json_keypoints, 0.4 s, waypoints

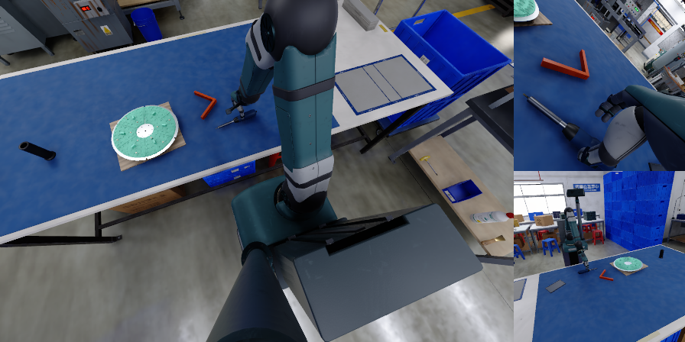R 543 53 68, 0 -1 -100, 100 9 0, 58, tips 15 11 124, 21 83 126, 4 83 125. Base. Camera -7 155 715, 34 -12 -93, -33 -95 0
{"arm": {"points": [543.3, 54.4, 188.2, 504.4, 49.7, 68.3, 581.8, 56.8, 68.1], "thumb": [15.3, 10.5, 124.3], "index": [21.0, 83.2, 125.6], "middle": [4.0, 83.4, 125.1]}, "base": [0.0, 0.0, 0.000]}

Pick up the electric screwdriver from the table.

{"arm": {"points": [543.2, 52.4, 179.5, 504.1, 48.0, 59.5, 582.1, 55.4, 59.4], "thumb": [15.4, 10.1, 124.3], "index": [20.9, 83.4, 125.6], "middle": [4.1, 83.6, 125.2]}}
